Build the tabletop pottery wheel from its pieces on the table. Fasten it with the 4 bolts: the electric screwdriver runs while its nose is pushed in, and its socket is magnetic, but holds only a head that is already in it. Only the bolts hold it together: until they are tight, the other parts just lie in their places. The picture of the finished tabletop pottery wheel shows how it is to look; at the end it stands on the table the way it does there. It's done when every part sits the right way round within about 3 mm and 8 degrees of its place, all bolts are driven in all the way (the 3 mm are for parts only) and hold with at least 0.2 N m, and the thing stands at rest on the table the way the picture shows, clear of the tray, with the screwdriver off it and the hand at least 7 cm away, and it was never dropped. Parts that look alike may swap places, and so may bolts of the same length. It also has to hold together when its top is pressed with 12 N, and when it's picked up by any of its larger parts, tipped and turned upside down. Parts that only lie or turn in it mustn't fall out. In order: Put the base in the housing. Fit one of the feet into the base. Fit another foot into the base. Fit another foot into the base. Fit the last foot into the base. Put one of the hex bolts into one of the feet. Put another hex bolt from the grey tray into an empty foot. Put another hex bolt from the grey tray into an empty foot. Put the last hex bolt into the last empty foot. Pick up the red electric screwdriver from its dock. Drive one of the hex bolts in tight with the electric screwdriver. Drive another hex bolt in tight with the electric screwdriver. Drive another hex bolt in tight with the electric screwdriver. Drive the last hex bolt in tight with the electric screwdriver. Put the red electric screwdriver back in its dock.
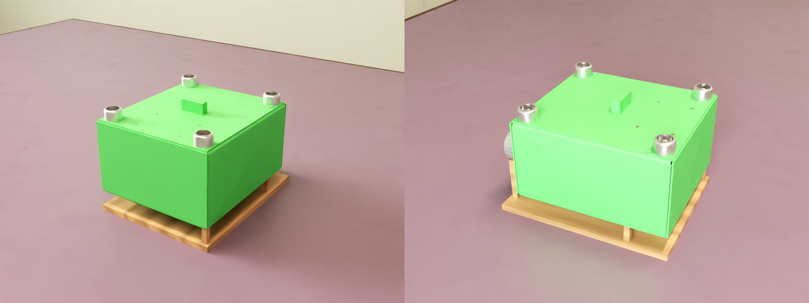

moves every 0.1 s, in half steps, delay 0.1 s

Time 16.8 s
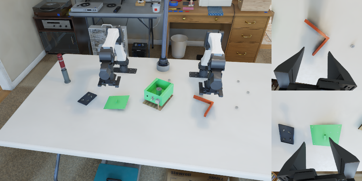C540 R450718525501600502598499482075 L596719499499600500598501483075

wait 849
R500500500498500500460 L502500500500500500460
R502502494492504499460 L518502497498498500460
R505504486482508495467 L538504495494496498461
R512514471465514491500 L570514491492490499500
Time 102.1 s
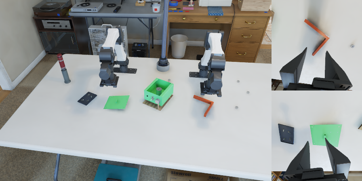C540 R450719525501600501598499482040 L596719498499600500598501483049

R515522459453518485500 L595522487490486499500
R517530453447520484500 L609532482492484497500
R519536452449518484500 L613540480494484496500
R517552463463514485500 L615538481494484494500
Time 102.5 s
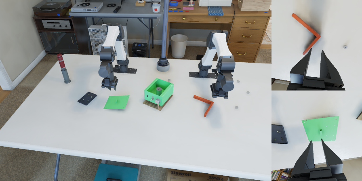C540 R453723518507597478596487475029 L610723496500600497600500490032

R516564475479510486500 L619538483494482494500
R509556485493506490500 L623538483494482494500
R503540492500502494500 L621540483496484494500
R500528494 L600548491502488496500
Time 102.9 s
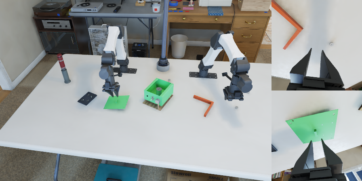C540 R456732513513592462593476472029 L629728492503599490600497500032

R500524504506500498500 L574554498506490498500
R501520508 L546550501508494501500
L524542500508496501500
L512528499
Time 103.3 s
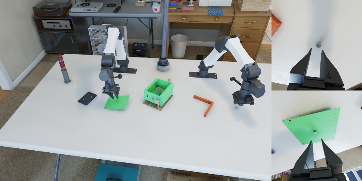C540 R455734512513591462593475472029 L643736492504600493600496507032

hold
hold
L506508496
hold
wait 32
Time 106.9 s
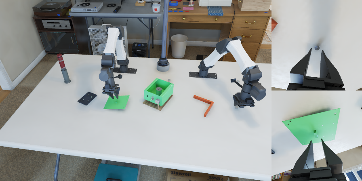C540 R455734512513592462593475472029 L644739492504600496600497507032

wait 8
R502514506 L504510496
R508526505504500498500 L500522498502502500500
R512538505506500496500 L496536500504504500500
R512544505 L496546502
R512542505 L498544504
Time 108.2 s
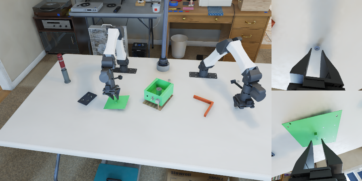C540 R456737512514592463593475472029 L643741492504600495600496507032

R510530503504498498500 L498532502
R506520502502498498478 L498520502504502500484
hold
hold
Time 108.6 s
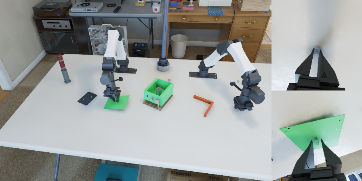C540 R457740513514592464593475472016 L643745492504600496600496507017

R504510502 L500512502504500500497
R502510502502500500497
L500510502
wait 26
R502504502
R500472494496500500500
R499434488490500501500
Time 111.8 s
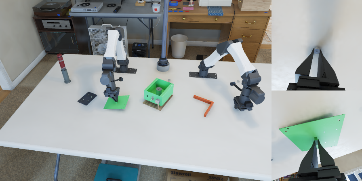C540 R457740513514592464593474472007 L643744492504600496600496507017

R511396489488494503500
R527364486484484505500
R551354488482472507500
R576364492482462507500
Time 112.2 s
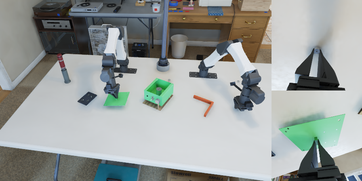C540 R459732514515593466593475474007 L643744492504600496600496507017

R596384503484454507500
R609402508484448507500
R617422511487444509500
R623438511489440509500
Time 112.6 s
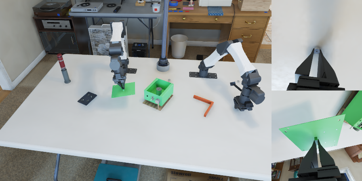C540 R473715515520592466598478499007 L643744492504600496600496507017

R627446509487438509500
R631454506486438507500
R633466508486438507500
R633476512486436505500
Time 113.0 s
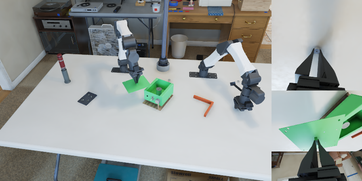C540 R493707518526592470593484534007 L643744492504600496600496507017

R633480512486436505500
R627484509486438503500
R611494506490448503500
R587506506494460502500
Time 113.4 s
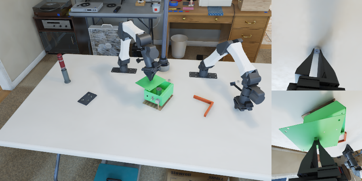C540 R515706521533592477575490566007 L643744492504600496600496507017

R556516504500476502500
R532520500502486502500
R518510497
hold
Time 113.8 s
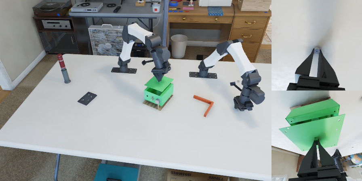C540 R525710522533593483563492577007 L643744492504600496600496507017

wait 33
R508490493
R504496496496502494500
R500504498495504492500
R500514500
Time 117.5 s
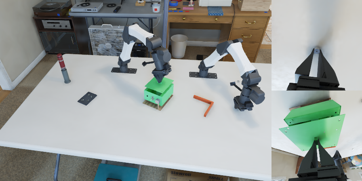C540 R525712522533593484563491577007 L643744492504600496600496507017

R500514500
R502504496
R504494494491500493500
R504492498494500494500
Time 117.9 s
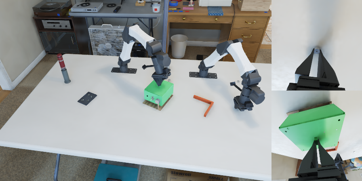C540 R525718523532594485563490577007 L643744492504600496600496507017

R500496504498502498500
R500496504
hold
R498496502500502498500
hold
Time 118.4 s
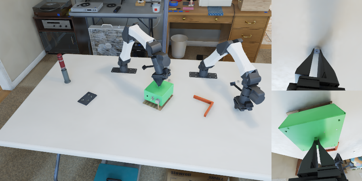C540 R525719523532593485563491577007 L643744492504600496600496507017

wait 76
R500496504500500498520 L500500500502500500500
R500498504 L498472496498500500500
R500500502500500500500 L486446495490500501500
L460424497478496504500
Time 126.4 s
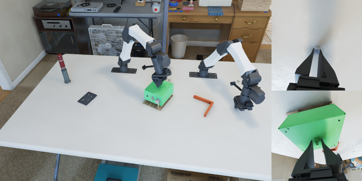C540 R525719523532593485563491577027 L643743492503600497600497507017

L432412499464494507500
L402418505455494511500
R500492500500502500500 L384434511451496516500
R498480498504504500500 L377448515451496522500
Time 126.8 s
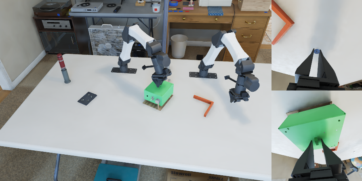C540 R525719523532594485563491577027 L631730492500597477600503509017

R496462498510510495505 L375454519454498526500
R494444494523526486500 L377454521454500530500
R489440493535540479500 L377452523456504533500
R483448493544550475500 L376452525459506537500
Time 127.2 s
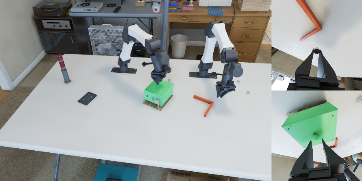C540 R524712523535593489569482571032 L610722495486587452598520508017

R484458495550554472500 L372450528461508539500
R486462495552556472500 L370446532465512543500
R488462495550554472500 L372444534467514545500
R486454497548554470500 L376442537471518546500
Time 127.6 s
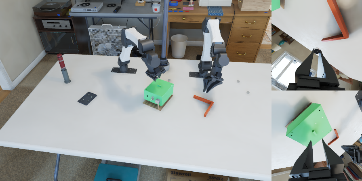C540 R521704523548588502581455538032 L589713499466569436591542496017

R484450497546556469500 L377442541473520546500
R485450493548556468500 L377442543476524548500
R485452491548554468500 L379442545478526550500
R483452493550552468500 L381442551480530550500
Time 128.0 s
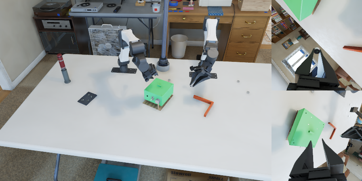C540 R519697521564577506577436497032 L568704505443546432575562479017

R481454493554552470500 L382444555484534549500
R481452491554548470500 L384450559488538549500
R483452489554546470500 L386452561490540549500
R485452491554542468500 L388456562494544549500
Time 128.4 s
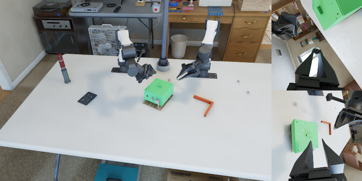C540 R516691520578562508559433455032 L549694514421520442549577460017

R487456493552538470500 L394460556495542542500
R491464493546532472500 L405460537497534534500
R493474492536526477500 L417468518496524524500
R498480494529520482500 L434476505
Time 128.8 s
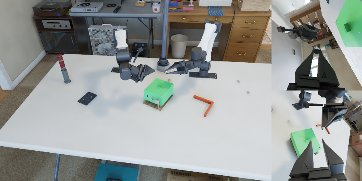C540 R514686518588547508536444425032 L532687521409498459521584450017

R506486498523516484500 L452480500499508508500
R518490503519512487500 L472484498
R527496506513508489500 L486492497
R531502508508504493500
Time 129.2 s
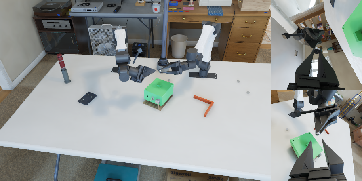C540 R516685518592538506525454415032 L525686522407495464515585449017

R529504510 L496496498
R519500509
R511494507 L496494498
L496496498500500500500
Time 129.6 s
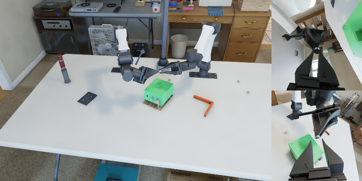C540 R520687518593537506523456413032 L525686521407494464515584449017

hold
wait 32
R509494507498498500500
R517498511
R523500510498498502500
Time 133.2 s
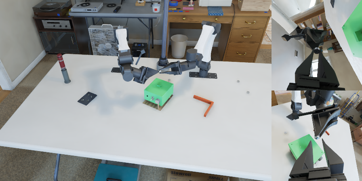C540 R520687518593537506523456413032 L525686521407495464515585449017

R525502508498498502500
R518500505
R510498505498498502483
R504494504498500500500
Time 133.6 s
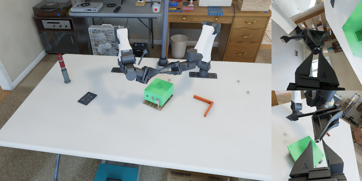C540 R523688519593537507524456414032 L525686521407495464515585449017

hold
R500492504498500500497
R500492504
hold
R500490504
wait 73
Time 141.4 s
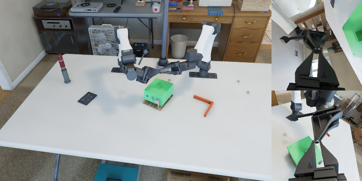C540 R524687519593537507524456414017 L524686521407495464515584449017

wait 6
L498496498500500502515
R500492502 L500498498500500500500
R498494500500500500500 L502498498
L502500500
hold
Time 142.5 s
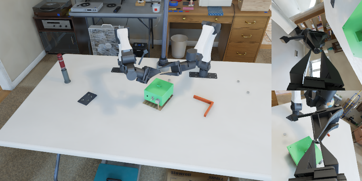C540 R523687519593537507524456414017 L525686521407495464515585449032

hold
L502500502
L519502507500500498500
R498496498 L541506513500496496500
R485500491498500502500 L569520507501480488500
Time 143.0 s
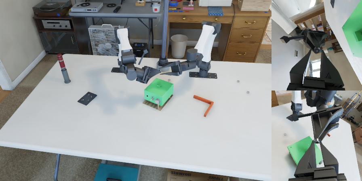C540 R523687519592537507524456413017 L526686521407495464515584449032

R473506486495500508500 L586532496503462480500
R467520484488496527500 L589538479506448471500
R467534490479490546500 L588538467507440465500
R474536498472486558500 L597540455511434461500
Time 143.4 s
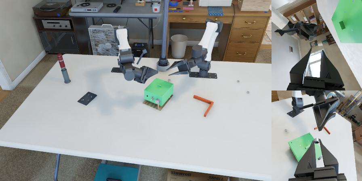C540 R520688518589545506529454416017 L539689520417505444535582455032

R474530504465486565500 L612550447517432457500
R476534504463486567500 L624550443521436454500
R480538503463486567500 L630542440521442458500
R478536506463488565500 L632530444521450462500
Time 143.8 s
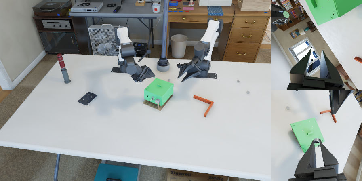C540 R516695517566575500552454428017 L557699511448531420567572484032

R475530510461488565500 L635524452522456466500
R472526504459490563500 L635524460522462470500
R472530500459490563500 L636528466524468472500
R472538496459492563500 L639532476526470476500
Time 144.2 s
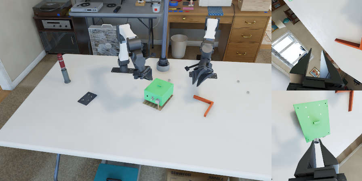C540 R512702517533593484572464441017 L580704503476548416580559511032

R472540496458494561500 L639530486526474478500
R472538498462496557500 L638526496525476480500
R476534498468498549500 L637522504523478482500
R482538497477498540500 L637520514525480484500
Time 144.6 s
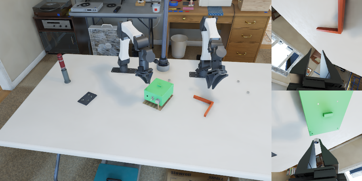C540 R507710516501593464584480449017 L604710501496562422584545532032

R488546499486498533500 L636522524525480488500
R494544500496498524500 L635524534525482490500
R498536500501498514500 L629524540525482490500
R500528498505500508500 L626524553525484492500
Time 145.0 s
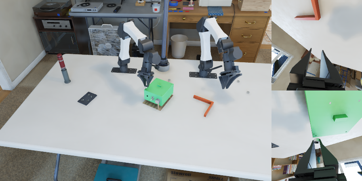C540 R505716516485589457587491451017 L627714505510572432582532547032

L623524565527484492500
L620524579530484494500
L613526590532484496500
R500508500502500502500 L604526599532482498500
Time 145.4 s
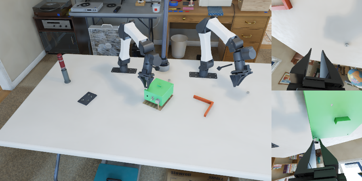C540 R505718516483589458587493451017 L651719518522583448578517561032

R498508500 L594528605532482500500
L585530612536482503500
R500508502 L577532617539482507500
L563536622543482513500
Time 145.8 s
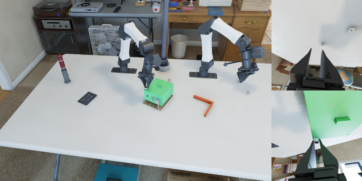C540 R505718516483589458587493451017 L664724534526590466571506570032

L547542625545482517500
L526550608542486523500
L510558585534490528500
R500510502 L500554554524494528500
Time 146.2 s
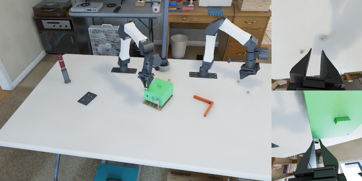C540 R505718516483589458587493451017 L672732554519598492564494576032

R498510502 L496544530516496523500
L497526514509498515500
hold
hold
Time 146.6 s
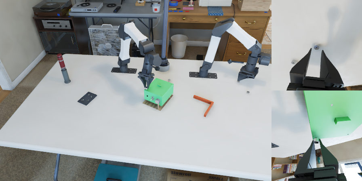C540 R505718516483589458587493451017 L671739559506600500563496578032

hold
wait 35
R498508502 L502506504
R498502502500498500500 L496520500502502502500
R498498502 L492532499
